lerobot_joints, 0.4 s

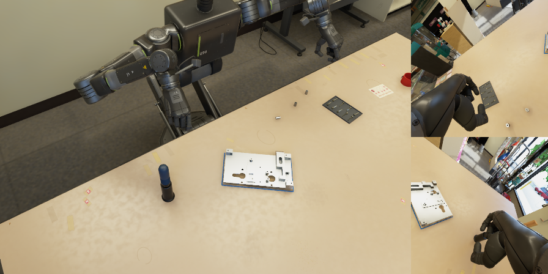R joints 89 75 -50 126 74 -97 54, 437 -334 237, 1 0 -100, 98 -17 1, 16, tips 17 25 106, 17 69 108, 6 43 74, -10 40 66, -21 39 60. L joints 132 77 -99 125 78 -85 57, 442 329 237, 0 0 -100, -98 -17 0, 12, tips 18 -28 106, 18 -66 108, 6 -44 74, -10 -40 66, -22 -39 59. Torso joints 187. Base. Camera 1101 -672 1057, -54 35 -77, 54 84 0
{"right_j1.pos": 89.4, "right_j2.pos": 74.9, "right_j3.pos": -49.9, "right_j4.pos": 125.8, "right_j5.pos": 74.0, "right_j6.pos": -96.5, "right_j7.pos": 54.4, "right_grip.pos": 17, "right_thumb_x.pos": 16.7, "right_thumb_y.pos": 25.0, "right_thumb_z.pos": 106.4, "right_index_x.pos": 17.1, "right_index_y.pos": 69.1, "right_index_z.pos": 107.9, "right_middle_x.pos": 6.0, "right_middle_y.pos": 43.2, "right_middle_z.pos": 74.0, "right_ring_x.pos": -10.2, "right_ring_y.pos": 40.0, "right_ring_z.pos": 66.0, "right_little_x.pos": -21.4, "right_little_y.pos": 39.0, "right_little_z.pos": 59.5, "left_j1.pos": 132.3, "left_j2.pos": 76.8, "left_j3.pos": -98.6, "left_j4.pos": 124.9, "left_j5.pos": 78.4, "left_j6.pos": -85.3, "left_j7.pos": 57.2, "left_grip.pos": 13, "left_thumb_x.pos": 17.6, "left_thumb_y.pos": -27.6, "left_thumb_z.pos": 106.2, "left_index_x.pos": 17.6, "left_index_y.pos": -66.3, "left_index_z.pos": 108.1, "left_middle_x.pos": 6.4, "left_middle_y.pos": -43.8, "left_middle_z.pos": 74.1, "left_ring_x.pos": -10.0, "left_ring_y.pos": -40.1, "left_ring_z.pos": 65.7, "left_little_x.pos": -21.5, "left_little_y.pos": -38.7, "left_little_z.pos": 59.4, "t1.pos": 186.5, "forward.pos": 0.0, "left.pos": 0.0, "turn_left.pos": 0.0}

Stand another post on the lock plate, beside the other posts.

{"right_j1.pos": 89.2, "right_j2.pos": 75.2, "right_j3.pos": -49.9, "right_j4.pos": 125.8, "right_j5.pos": 74.1, "right_j6.pos": -96.2, "right_j7.pos": 54.2, "right_grip.pos": 17, "right_thumb_x.pos": 16.7, "right_thumb_y.pos": 25.1, "right_thumb_z.pos": 106.4, "right_index_x.pos": 16.8, "right_index_y.pos": 69.7, "right_index_z.pos": 107.6, "right_middle_x.pos": 5.7, "right_middle_y.pos": 43.3, "right_middle_z.pos": 73.7, "right_ring_x.pos": -10.3, "right_ring_y.pos": 40.3, "right_ring_z.pos": 65.3, "right_little_x.pos": -21.2, "right_little_y.pos": 39.2, "right_little_z.pos": 59.1, "left_j1.pos": 132.4, "left_j2.pos": 76.5, "left_j3.pos": -98.6, "left_j4.pos": 124.9, "left_j5.pos": 78.4, "left_j6.pos": -85.5, "left_j7.pos": 57.5, "left_grip.pos": 13, "left_thumb_x.pos": 17.6, "left_thumb_y.pos": -27.8, "left_thumb_z.pos": 106.2, "left_index_x.pos": 17.6, "left_index_y.pos": -66.1, "left_index_z.pos": 108.0, "left_middle_x.pos": 6.4, "left_middle_y.pos": -43.6, "left_middle_z.pos": 73.7, "left_ring_x.pos": -10.0, "left_ring_y.pos": -40.1, "left_ring_z.pos": 65.4, "left_little_x.pos": -21.4, "left_little_y.pos": -38.7, "left_little_z.pos": 59.4, "t1.pos": 186.5, "forward.pos": -21.1, "left.pos": 100.5, "turn_left.pos": 0.0}
